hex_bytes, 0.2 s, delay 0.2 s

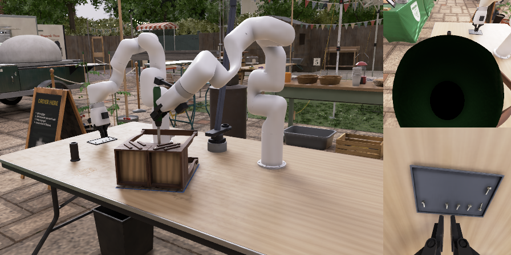R -514 489 1946, 16 98 -11, 58 0 81, 12. L -128 256 1301, -64 63 44, 57 0 82, 29. Camera 544, -1 23 97, 100 3 0

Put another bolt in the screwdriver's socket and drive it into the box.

800800800800800800DF37FF80680B800800800FFF
